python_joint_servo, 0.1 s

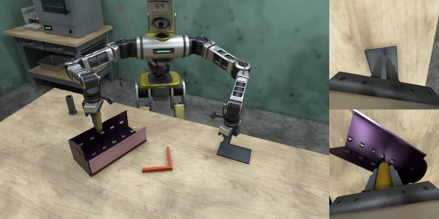R joints 82 53 -69 82 -97 104 -53, 500 -339 170, 0 0 -100, 98 -17 0, 31. L joints 79 34 -88 64 -96 82 -112, 562 246 38, 1 0 -100, -62 78 -1, 13. Torso joints 338. Base. Camera 1357 -155 824, -81 11 -58, 13 99 1
right.servo_j([1.438, 0.932, -1.212, 1.438, -1.684, 1.807, -0.918])
right.gripper.move(0.031)
left.servo_j([1.386, 0.593, -1.536, 1.110, -1.679, 1.436, -1.952])
left.gripper.move(0.013)
torso.move(0.338)
base.move(0.000, 0.000, 0.000)

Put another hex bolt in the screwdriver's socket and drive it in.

right.servo_j([1.427, 0.933, -1.216, 1.438, -1.688, 1.796, -0.919])
right.gripper.move(0.000)
left.servo_j([1.386, 0.591, -1.536, 1.107, -1.679, 1.437, -1.953])
